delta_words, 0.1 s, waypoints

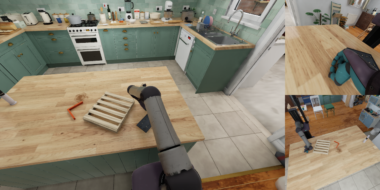R 66 773 616, 30 93 23, 67 -3 -74, 0, tips 18 37 106, 19 55 107, 7 44 72, -10 40 64, -21 39 58. Base. Camera 769, 0 71 70, 100 0 0

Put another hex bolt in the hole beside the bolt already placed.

R up 1 cw 1t500502500i500498500m500500499r500500499l500500499 B500500500
